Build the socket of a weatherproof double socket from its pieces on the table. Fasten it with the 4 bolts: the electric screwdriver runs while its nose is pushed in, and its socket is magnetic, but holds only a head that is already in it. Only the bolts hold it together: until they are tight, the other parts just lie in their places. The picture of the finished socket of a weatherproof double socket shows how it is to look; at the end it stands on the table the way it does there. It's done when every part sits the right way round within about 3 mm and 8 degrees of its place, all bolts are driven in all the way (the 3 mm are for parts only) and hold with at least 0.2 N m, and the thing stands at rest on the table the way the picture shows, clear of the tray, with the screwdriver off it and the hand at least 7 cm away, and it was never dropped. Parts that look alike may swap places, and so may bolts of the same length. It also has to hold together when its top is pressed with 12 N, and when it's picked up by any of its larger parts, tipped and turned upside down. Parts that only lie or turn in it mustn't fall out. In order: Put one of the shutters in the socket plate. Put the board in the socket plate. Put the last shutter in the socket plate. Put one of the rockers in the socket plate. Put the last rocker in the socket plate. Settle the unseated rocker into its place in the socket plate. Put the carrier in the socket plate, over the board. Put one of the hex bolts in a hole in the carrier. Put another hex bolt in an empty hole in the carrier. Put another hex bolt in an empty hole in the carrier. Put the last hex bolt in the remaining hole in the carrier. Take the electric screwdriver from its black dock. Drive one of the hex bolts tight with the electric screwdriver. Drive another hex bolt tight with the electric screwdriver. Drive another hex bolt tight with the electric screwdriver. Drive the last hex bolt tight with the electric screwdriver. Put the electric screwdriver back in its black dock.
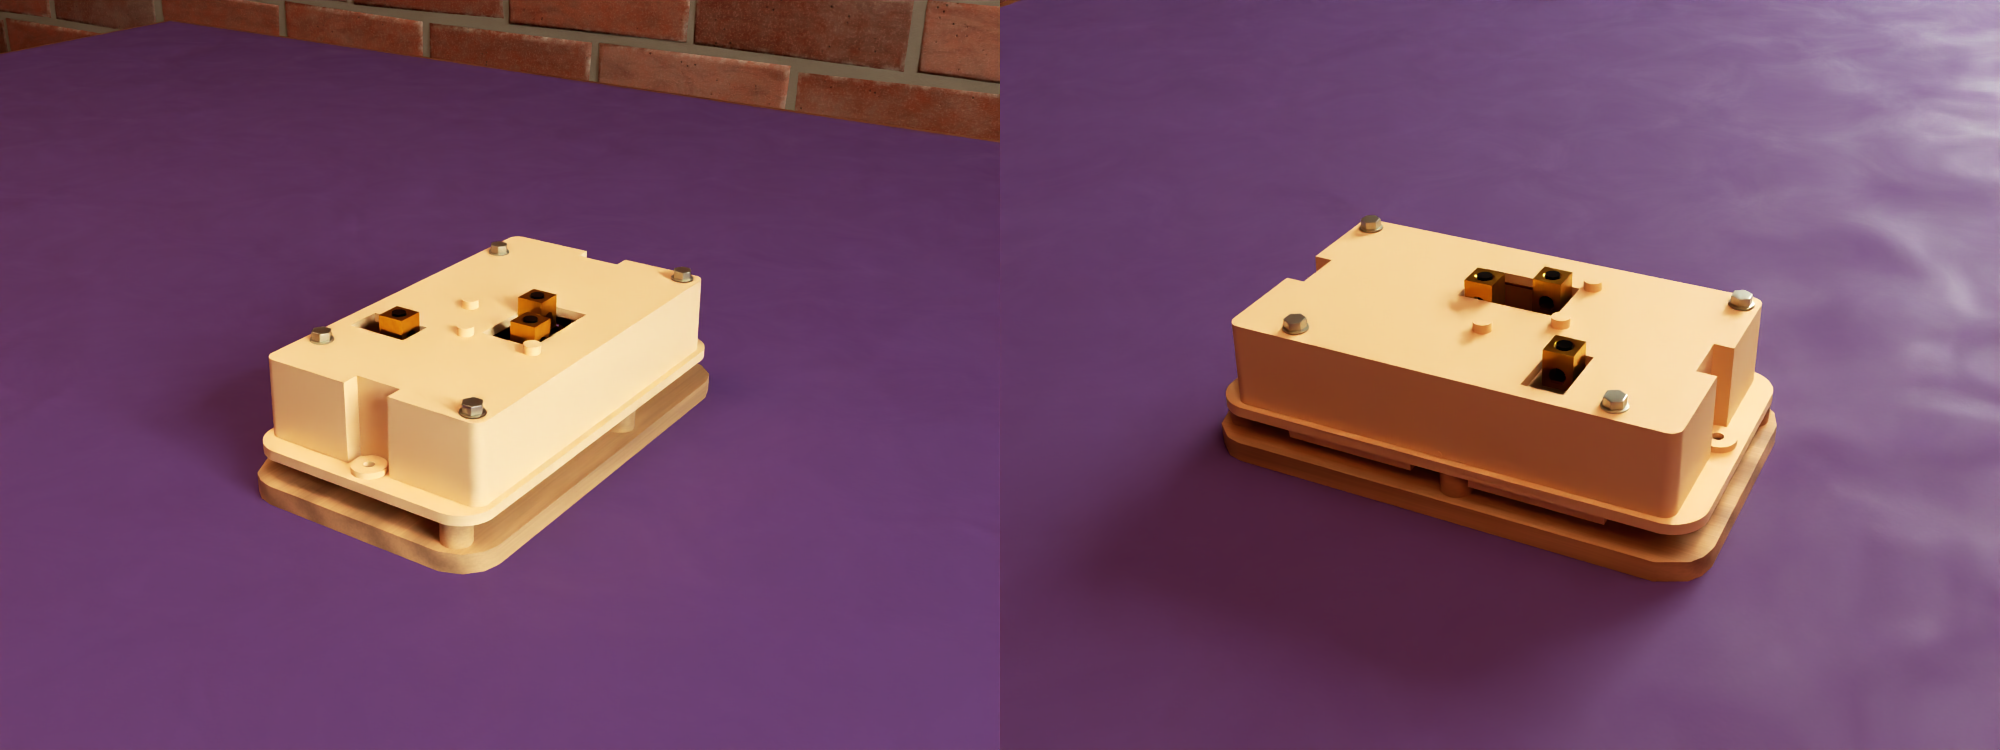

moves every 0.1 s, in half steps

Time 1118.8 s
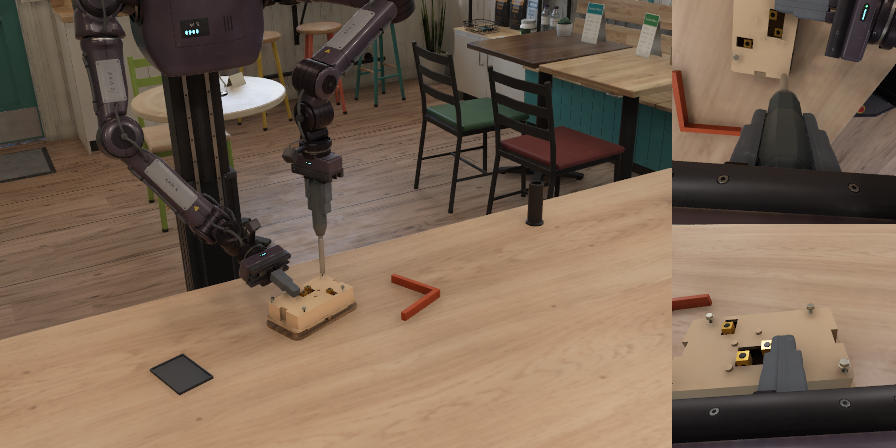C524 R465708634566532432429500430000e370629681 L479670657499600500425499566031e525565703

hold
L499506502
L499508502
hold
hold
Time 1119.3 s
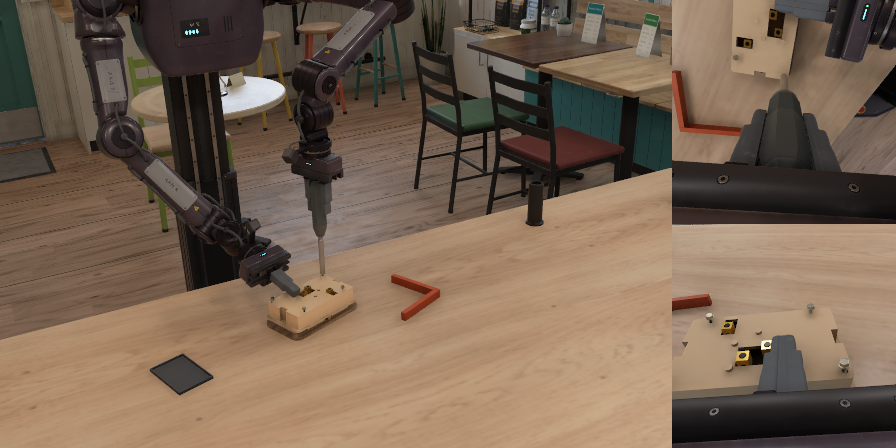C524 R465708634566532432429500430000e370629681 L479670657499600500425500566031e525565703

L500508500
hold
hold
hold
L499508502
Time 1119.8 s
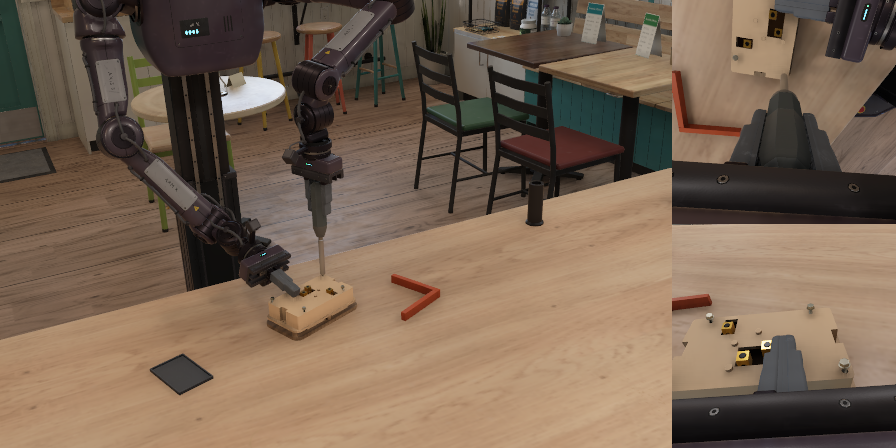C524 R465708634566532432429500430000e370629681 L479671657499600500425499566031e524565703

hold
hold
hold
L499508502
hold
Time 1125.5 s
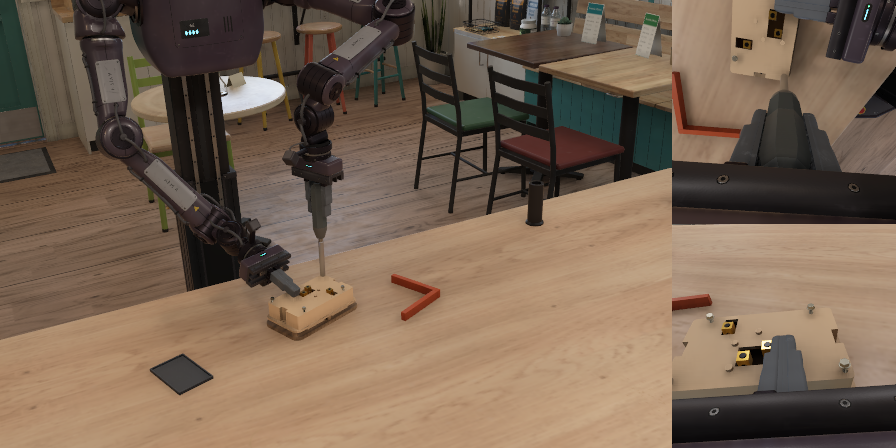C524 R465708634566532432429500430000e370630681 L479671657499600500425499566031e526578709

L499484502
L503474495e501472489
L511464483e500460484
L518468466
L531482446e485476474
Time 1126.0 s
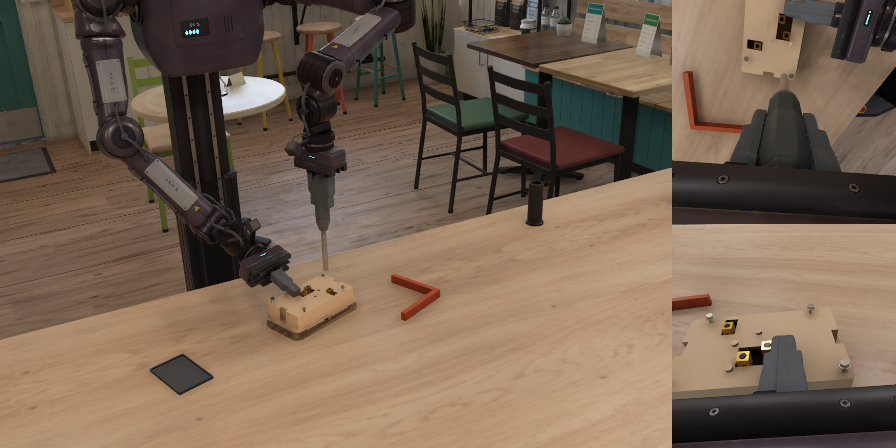C524 R465708634566532432429500430000e370629681 L482665653499600500425500566031e526571706

L538494437501500498500
L536498440
L526504455
L516508474
L505510491
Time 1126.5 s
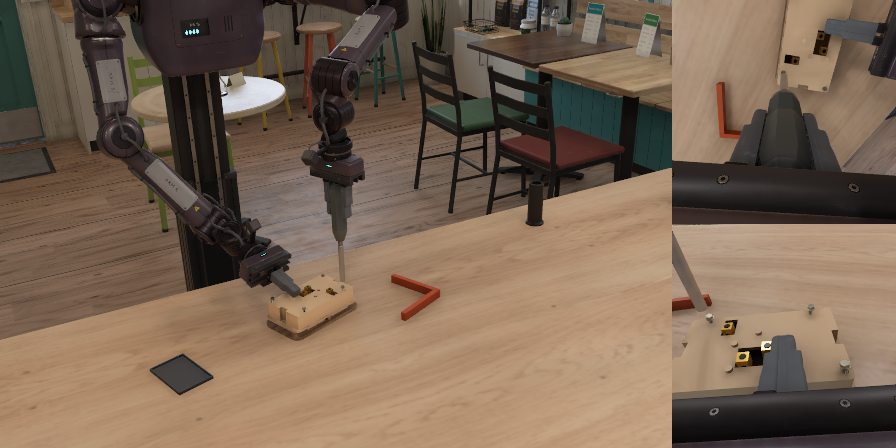C524 R465708633566532432429500430000e370629681 L491666639500600500425500566031e521569700

L500504500
hold
hold
hold
hold
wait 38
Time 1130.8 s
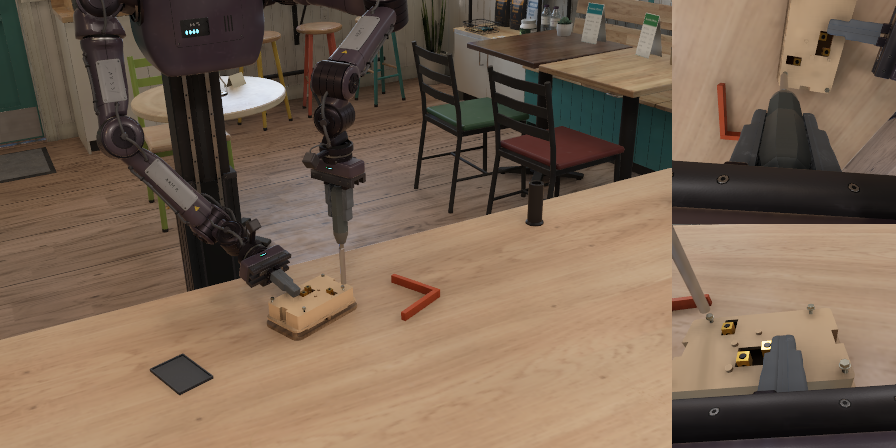C524 R465708634566532432429500430000e370629681 L491667639500600500425500566031e521570700

hold
hold
hold
hold
hold
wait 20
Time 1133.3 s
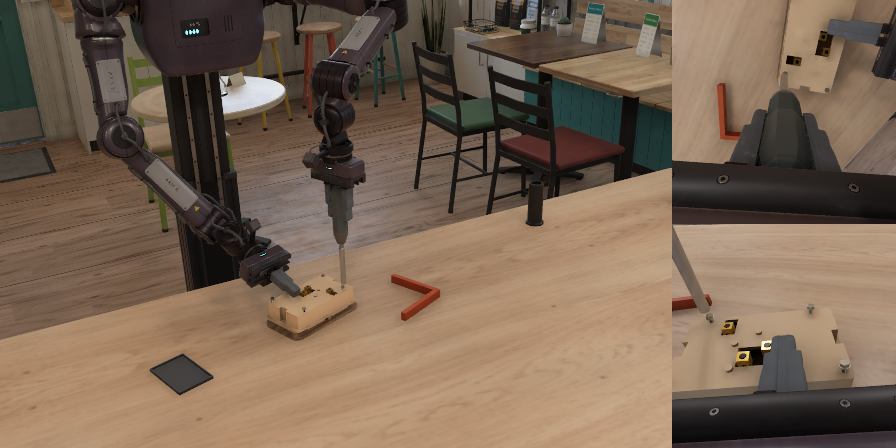C524 R465708634566532432429500430000e370629681 L491667639500600500425500566031e521570700

hold
hold
hold
hold
hold
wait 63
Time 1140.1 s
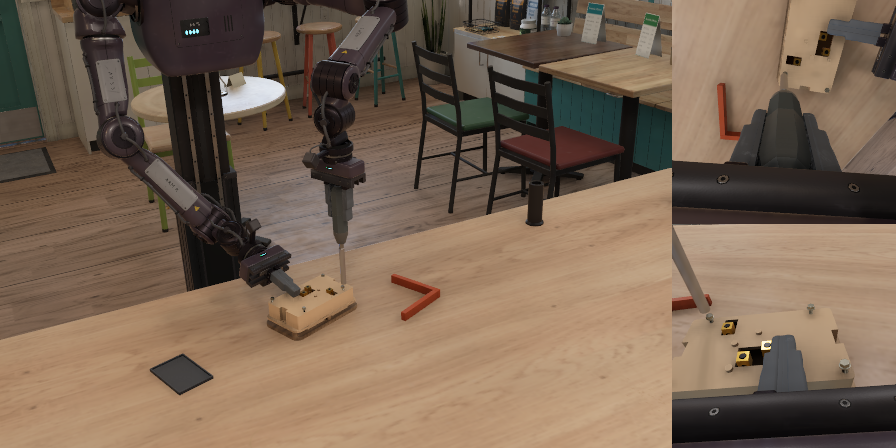C524 R465708634566532432429500430000e370629681 L491667639500600500425500566031e521570700

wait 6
L498498499
L496502500
L493508501
L496510500
L497510501
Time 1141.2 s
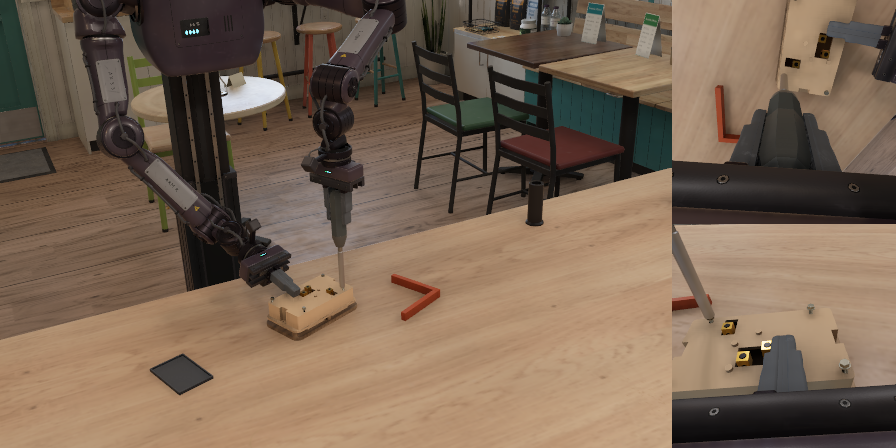C524 R465708634566532432429500430000e370629681 L490669639500600500425500566031e520571699

L499510502
L499512502
hold
hold
L502508501
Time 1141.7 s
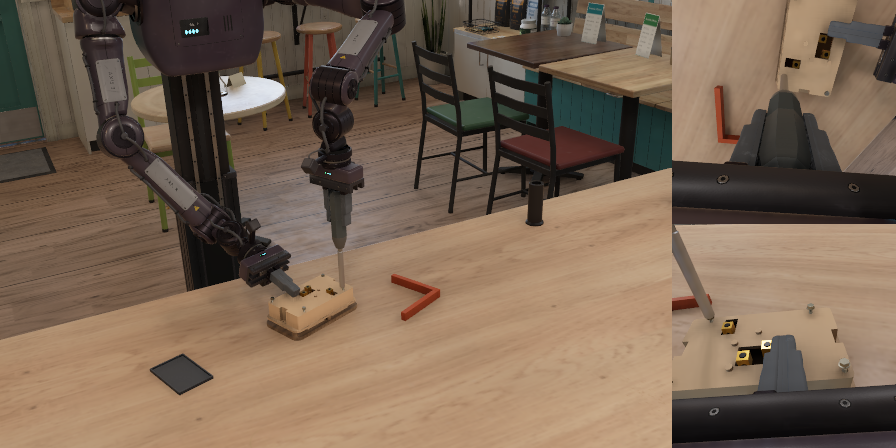C524 R465708634566532432429500430000e370629681 L490670639500600500425500566031e520571699

hold
L502510501
hold
hold
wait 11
L501510503
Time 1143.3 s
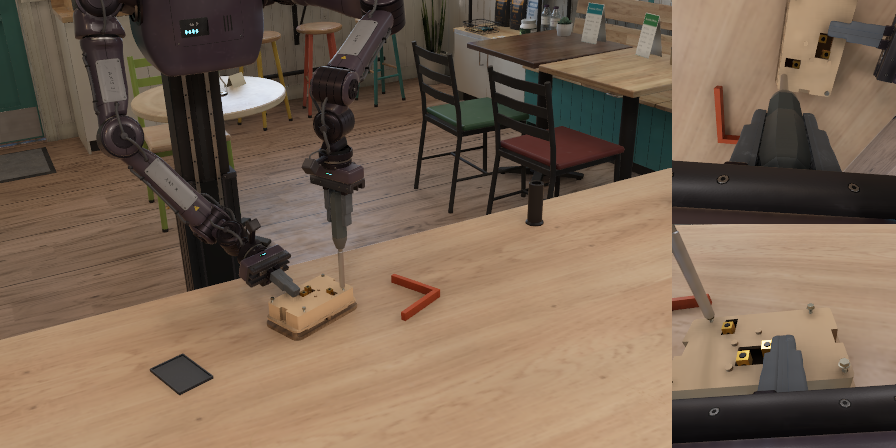C524 R465708634566532432429500430000e370629681 L490670639500600500425499566031e520571699

hold
hold
hold
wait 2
L501508503
L499506502
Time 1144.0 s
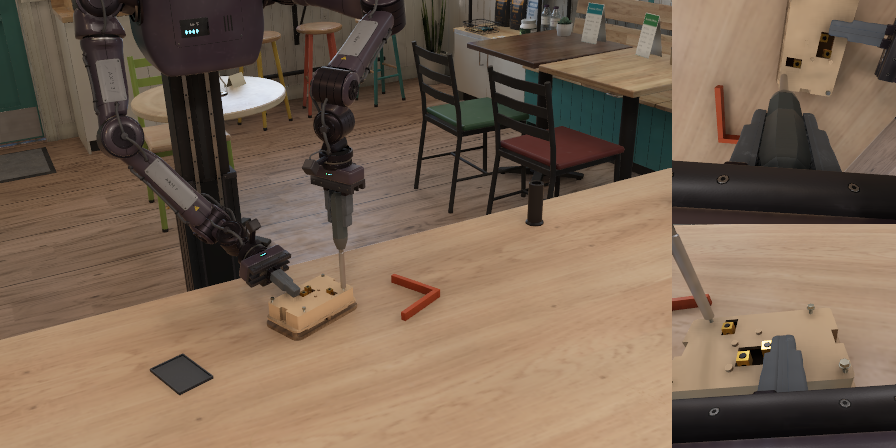C524 R465708634566532432429500430000e370629681 L490670639500600500425500566031e520571699

R494514503 L499508502
L499510502
R494512503
hold
L499510502
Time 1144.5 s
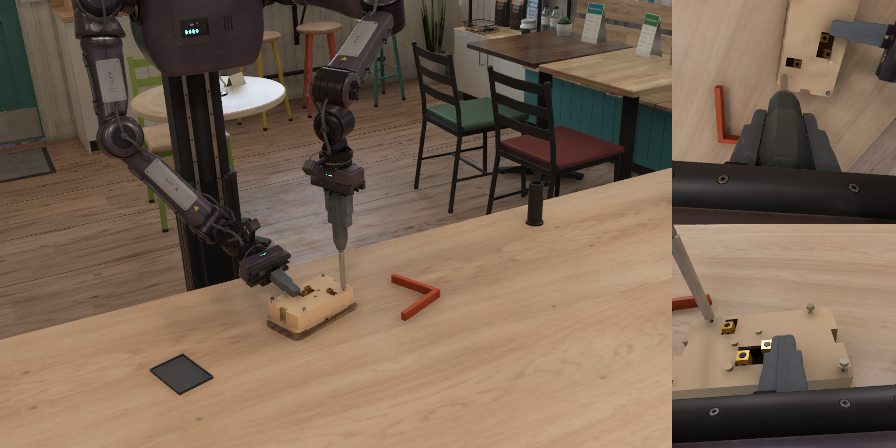C524 R465708634566532432429500430000e370629681 L490670639500600500425500566031e520571699

hold
hold
hold
L499510502
hold
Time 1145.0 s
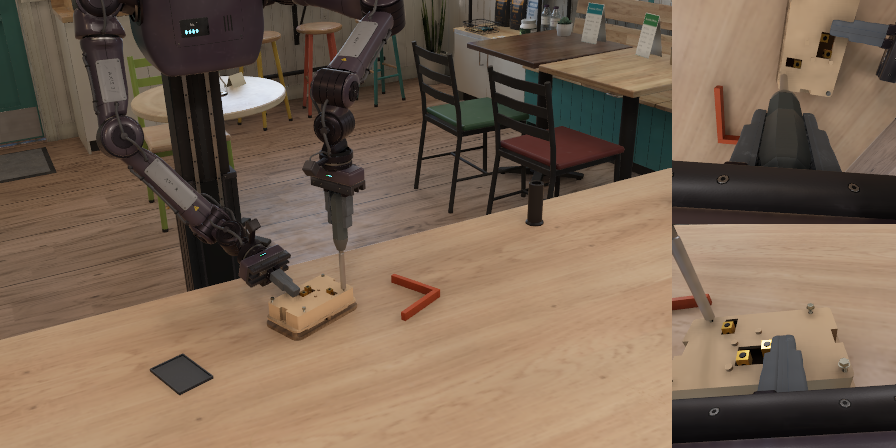C524 R465708634566532432429500430000e370629681 L490671639500600500425500566031e519572699

hold
hold
L499510502
hold
L499510502
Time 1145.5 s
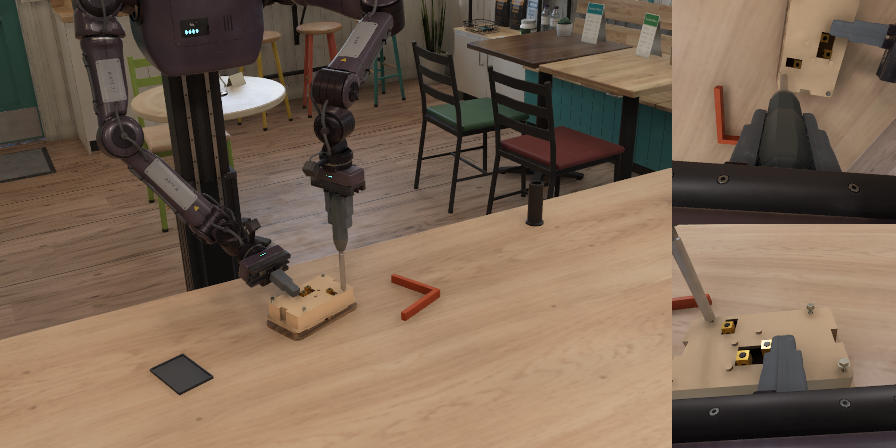C524 R465708634566532432429500430000e370629681 L490671639500600500425500566031e519572699

hold
L499510502
hold
L499510502
hold
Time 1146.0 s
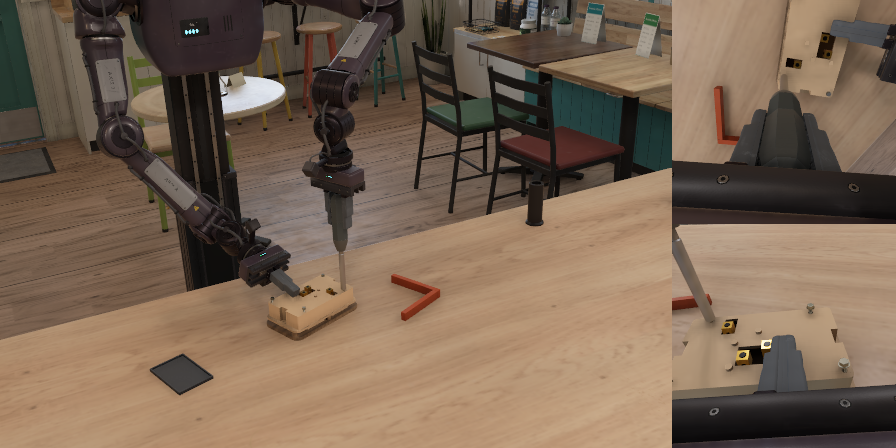C524 R465708634566532432429500430000e370629681 L490671639500600500425500566031e519572699

L499510502
hold
hold
L499510502
hold
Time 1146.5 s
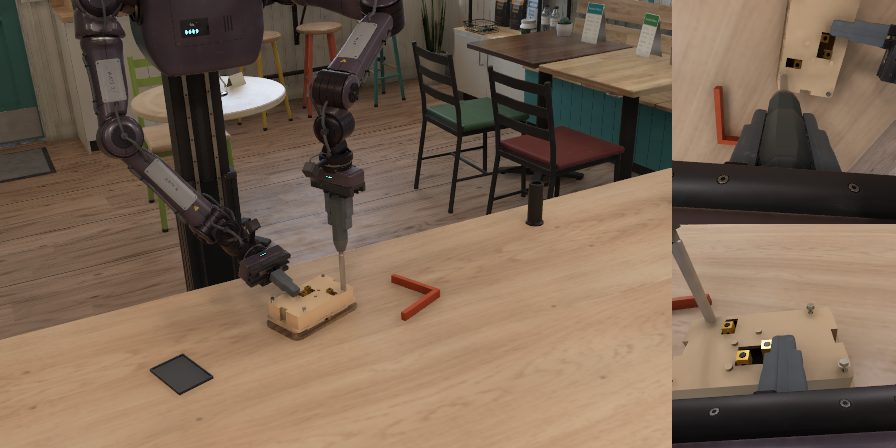C524 R465708634566532432429500430000e370629681 L490671639500600501425500566031e519572699

hold
Le502546517
hold
hold
hold
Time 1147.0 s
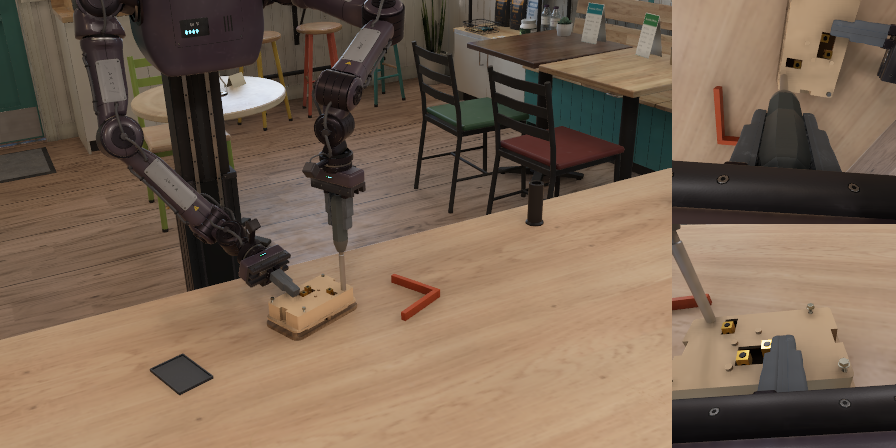C524 R465708634566532432429500430000e370629681 L490672639500600500425500566031e519577701

L499510502
hold
hold
L499510502
L499512502
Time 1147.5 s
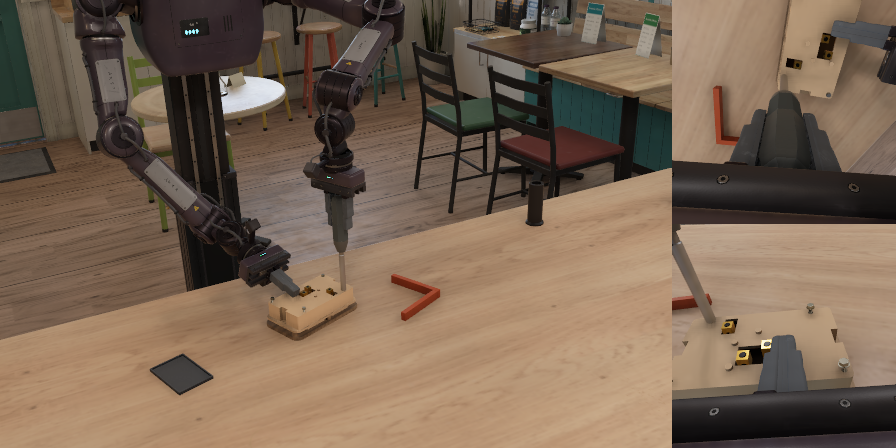C524 R465708634566532432429500430000e370629681 L490672639500600500424500565032e520577701

R496512503 L499510502
hold
hold
hold
hold
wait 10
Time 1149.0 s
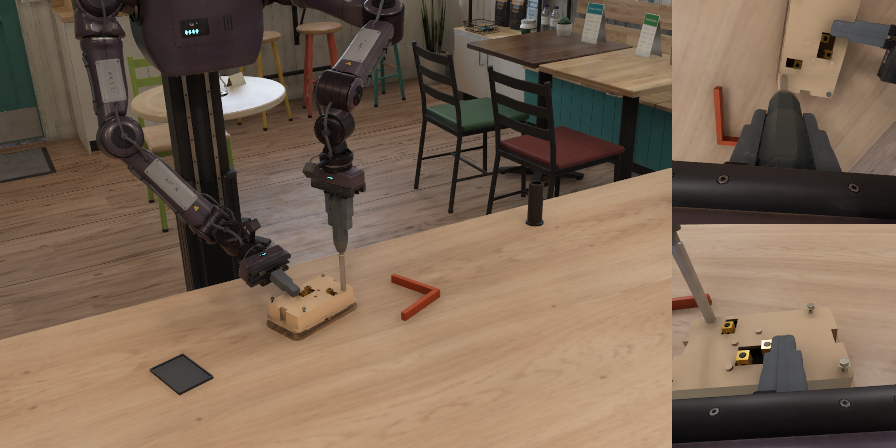C524 R465708634566532432429500430000e370629681 L490672639500600500425500566031e519577701

hold
hold
hold
hold
L499504502
L499496502
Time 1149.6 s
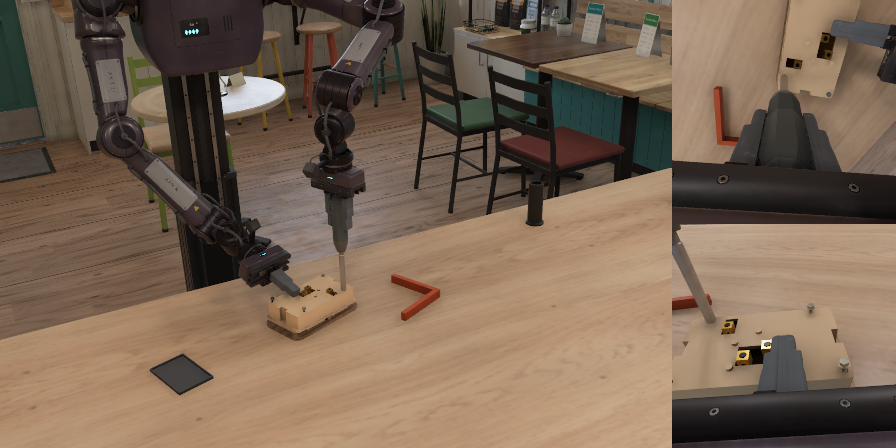C524 R465708634566532432429500430000e370629681 L490672639500600500425500566031e520577701

L499488502
L499482502
L493472496
L482462486e490474481
L465470472
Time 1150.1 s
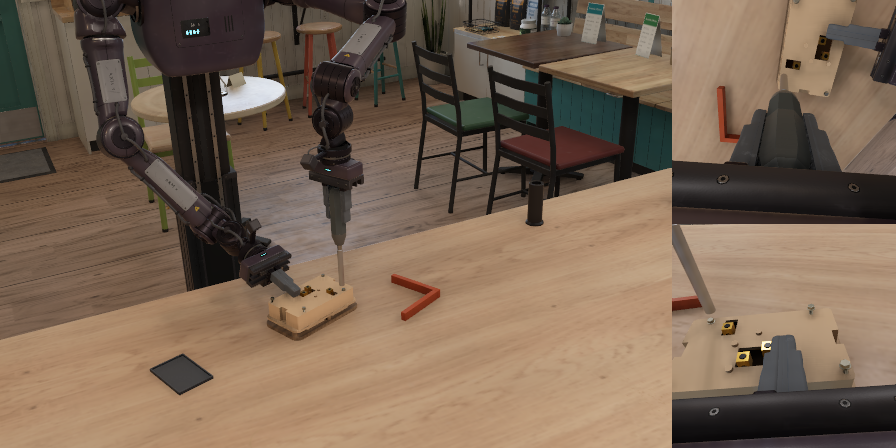C524 R465708634566532432429500430000e370629681 L489666638500600500425500566031e520574700

L448486452
L437498444
L438500442
L444500448
L453498457497500501500
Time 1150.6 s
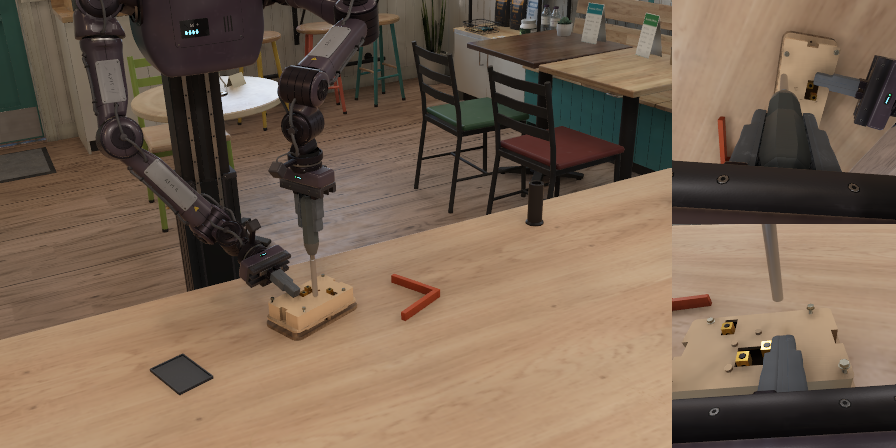C524 R465708633566532433429500430000e370629681 L474665623500600500425500566031e503574686

L466502470
L483508484
R495510504 L493508496
L497504501
R495512504
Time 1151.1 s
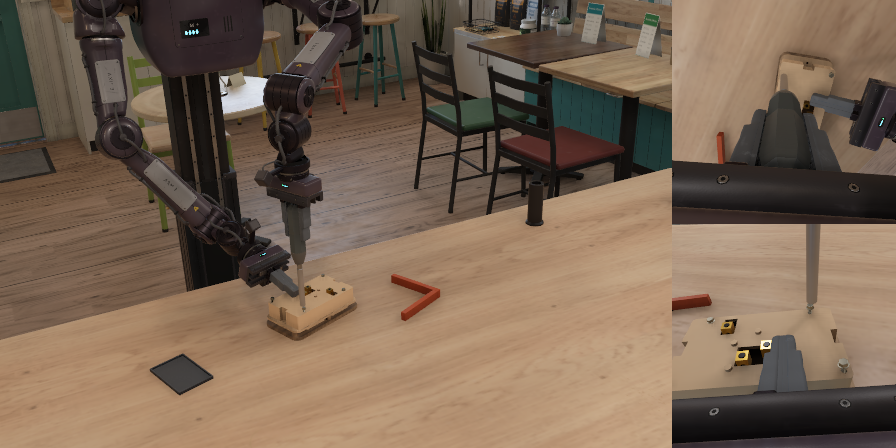C524 R465708634566532433429500430000e369629681 L469667618500600499425500566031e496575683

hold
hold
hold
hold
hold
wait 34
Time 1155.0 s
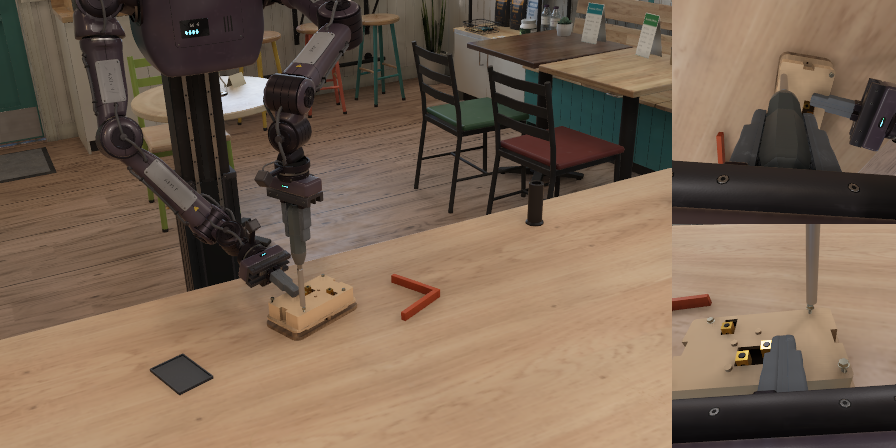C524 R465708634566532432429500430000e370629681 L469667618500600499425500566031e496575683

hold
hold
hold
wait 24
R495510504
hold
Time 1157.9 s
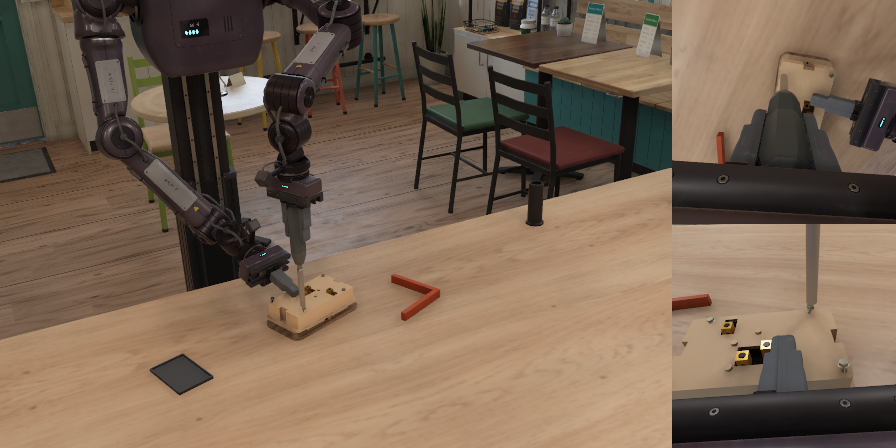C524 R465708634566532433429500430000e370629681 L469667618500600499425500566031e496575683

hold
hold
hold
hold
hold
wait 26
